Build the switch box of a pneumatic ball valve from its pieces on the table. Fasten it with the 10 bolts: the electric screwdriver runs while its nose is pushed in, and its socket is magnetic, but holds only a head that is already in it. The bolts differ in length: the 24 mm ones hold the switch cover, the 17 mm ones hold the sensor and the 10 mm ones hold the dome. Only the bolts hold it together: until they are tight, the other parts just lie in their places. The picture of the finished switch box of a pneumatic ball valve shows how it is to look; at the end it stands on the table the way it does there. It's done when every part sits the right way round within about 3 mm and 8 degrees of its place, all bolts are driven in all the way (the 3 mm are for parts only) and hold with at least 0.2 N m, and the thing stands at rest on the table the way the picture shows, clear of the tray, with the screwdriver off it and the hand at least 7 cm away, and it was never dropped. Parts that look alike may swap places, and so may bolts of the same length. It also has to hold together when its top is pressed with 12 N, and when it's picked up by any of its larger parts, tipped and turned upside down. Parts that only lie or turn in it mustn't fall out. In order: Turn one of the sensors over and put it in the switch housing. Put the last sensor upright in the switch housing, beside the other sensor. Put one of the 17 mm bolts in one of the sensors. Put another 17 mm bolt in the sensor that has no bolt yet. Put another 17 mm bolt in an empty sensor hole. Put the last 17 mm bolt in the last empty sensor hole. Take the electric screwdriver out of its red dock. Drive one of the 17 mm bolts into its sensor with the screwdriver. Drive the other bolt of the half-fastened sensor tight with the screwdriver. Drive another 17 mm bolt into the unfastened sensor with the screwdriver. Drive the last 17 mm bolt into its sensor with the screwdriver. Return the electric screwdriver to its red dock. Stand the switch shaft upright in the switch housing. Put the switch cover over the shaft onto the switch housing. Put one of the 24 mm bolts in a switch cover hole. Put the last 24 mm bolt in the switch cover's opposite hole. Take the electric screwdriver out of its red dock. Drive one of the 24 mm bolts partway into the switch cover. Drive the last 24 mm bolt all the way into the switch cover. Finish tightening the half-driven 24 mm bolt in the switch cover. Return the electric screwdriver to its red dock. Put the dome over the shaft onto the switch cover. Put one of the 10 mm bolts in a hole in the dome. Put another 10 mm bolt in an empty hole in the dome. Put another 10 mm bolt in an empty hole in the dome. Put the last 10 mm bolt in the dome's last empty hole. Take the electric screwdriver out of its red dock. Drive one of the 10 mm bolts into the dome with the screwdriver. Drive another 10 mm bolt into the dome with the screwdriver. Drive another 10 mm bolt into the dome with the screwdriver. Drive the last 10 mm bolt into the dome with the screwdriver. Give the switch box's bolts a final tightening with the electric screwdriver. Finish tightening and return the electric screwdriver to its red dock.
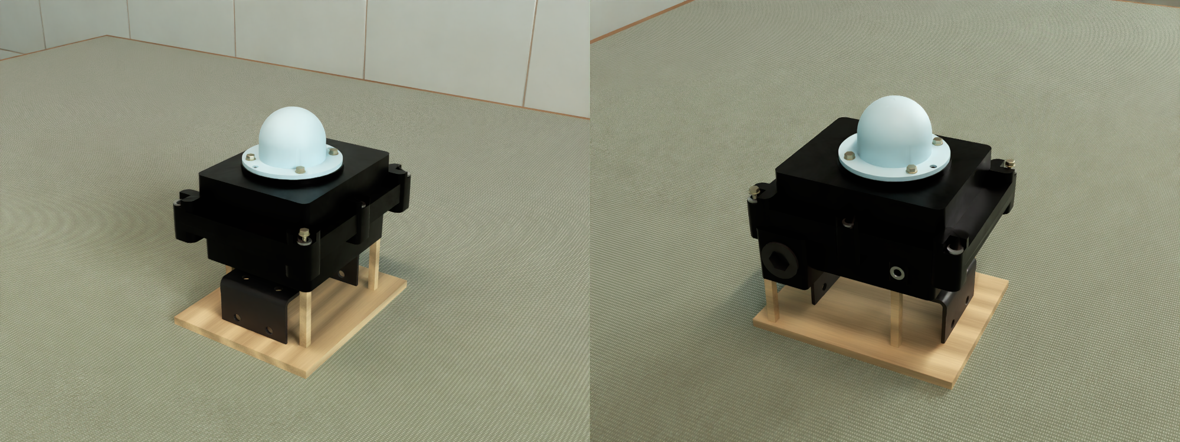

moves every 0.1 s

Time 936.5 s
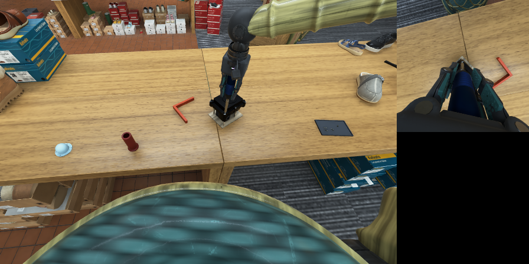C553 R529605382498600502409498541032e629509325

R499501500
R500502500
R500501500
R500502500
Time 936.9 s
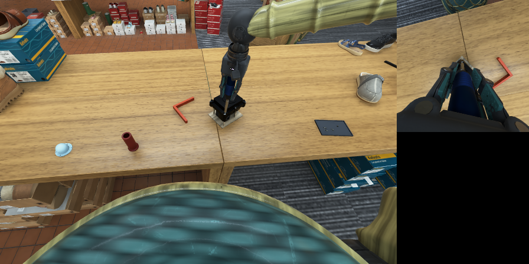C553 R529606382498600502409498541032e629510325

hold
hold
hold
R499502500
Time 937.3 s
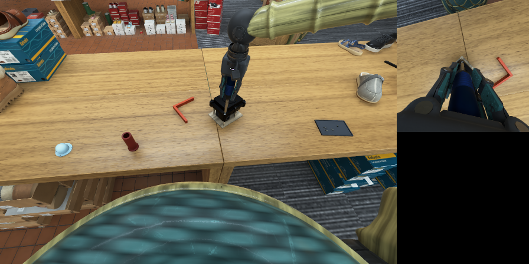C553 R528606382498600502409498541032e629510325

R498502500
R497501500
hold
R498501500
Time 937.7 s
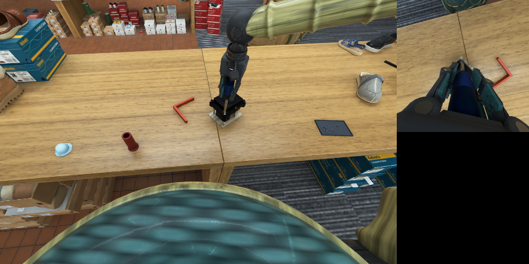C553 R528606382499600502409498541032e628509326

hold
R499502500
hold
R500501500
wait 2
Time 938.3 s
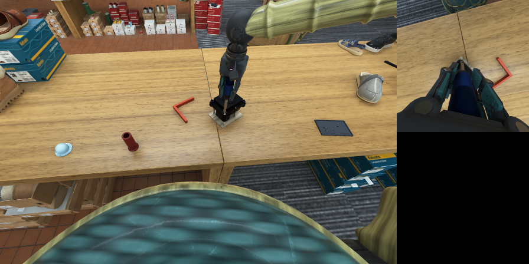C553 R527606382499600502409498541032e628509326

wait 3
R500502500
R500503500
R501504500
R501504500
R500504500
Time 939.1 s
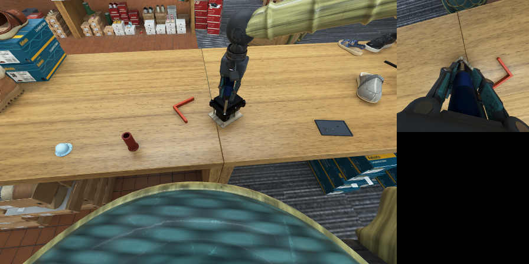C553 R528607382499600502409498541032e628510326

R499504499
R499504499
R498504500
R499505500
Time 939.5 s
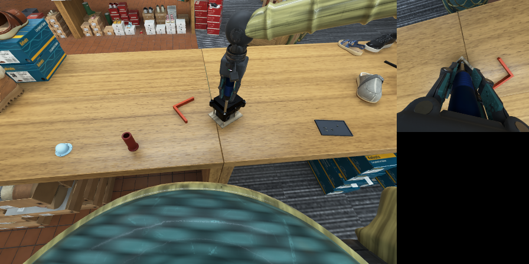C553 R528607382499600502409499541032e627509326

hold
R499505500
hold
hold
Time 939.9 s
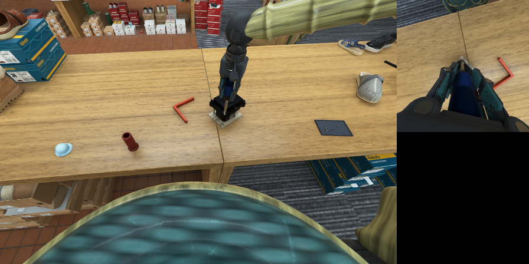C553 R528607382500600502409499541032e627509326

hold
hold
hold
hold
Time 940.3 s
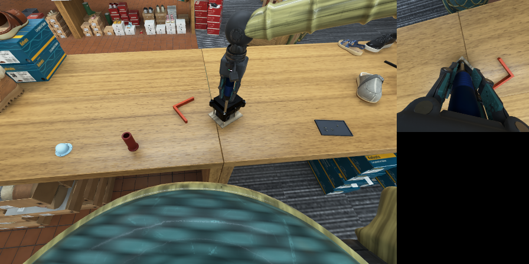C553 R528607382500600502409499541032e627509326

hold
R499506500
hold
R499505500
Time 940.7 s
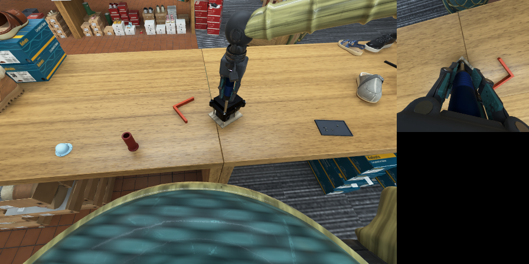C553 R528607382500600502409499541032e627509327

hold
hold
hold
hold
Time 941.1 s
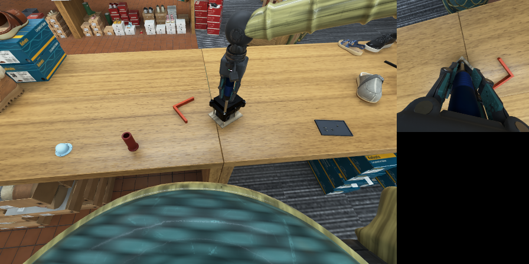C553 R528607382500600502409499541032e627509326

hold
hold
hold
hold
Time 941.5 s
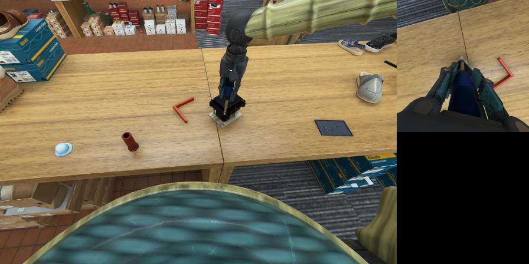C553 R528607382500600502409499541032e627509326

R499506500
hold
R499505500
hold
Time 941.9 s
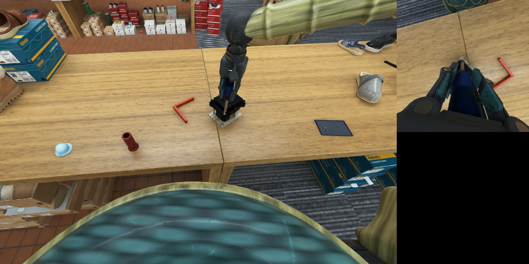C553 R528607382500600502409499541032e627509326

hold
hold
R499506500
hold
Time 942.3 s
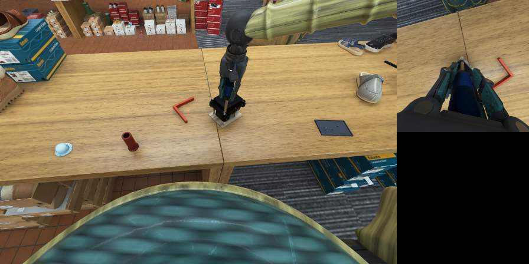C553 R528607382500600502409499541032e627509326

hold
R499505501
hold
hold
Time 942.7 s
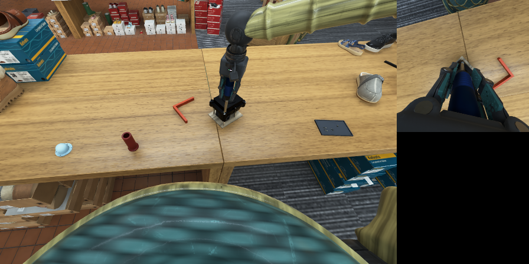C553 R528607382500600502409499541032e627509326

R499506500
hold
hold
R499505500
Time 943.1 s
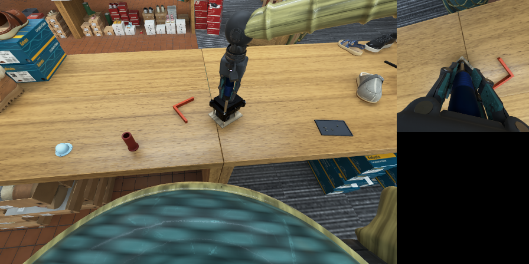C553 R528607382500600502409499541032e627509327

hold
hold
hold
R499506500
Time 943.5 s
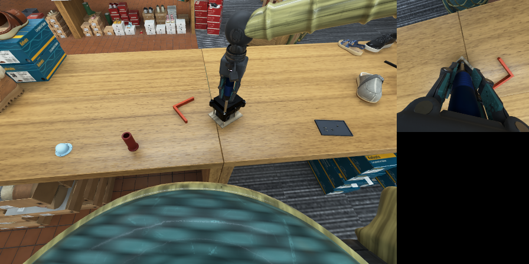C553 R528607382500600502409499541032e627509326

hold
hold
R499505500
hold
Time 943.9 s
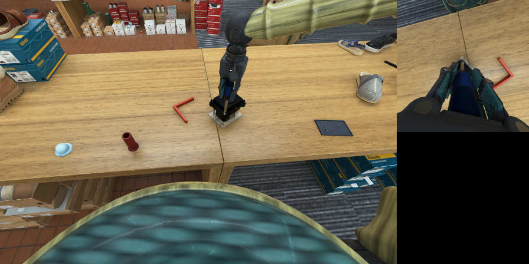C553 R528607382500600502409499541032e627509326

hold
R500506500
hold
R499505500
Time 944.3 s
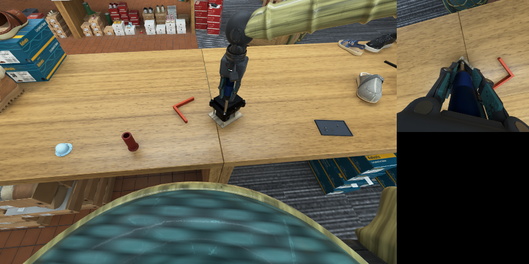C553 R528607382500600502409499541032e627509326

hold
hold
R499506500
hold
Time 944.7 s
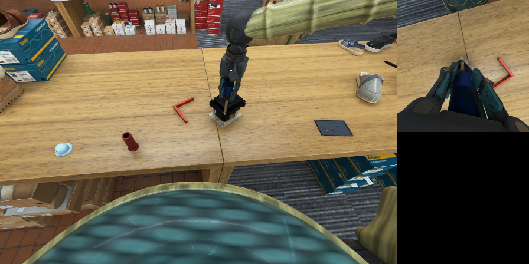C553 R528607382500600502409499541032e627509326

hold
R499505500
hold
hold
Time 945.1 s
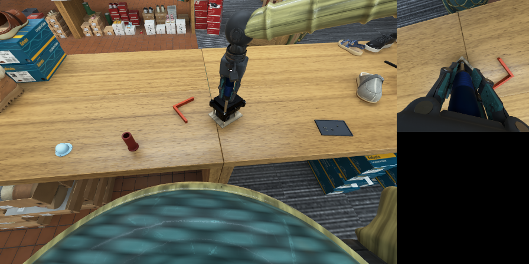C553 R528607382500600502409499541032e627509326

hold
R499506500
hold
hold
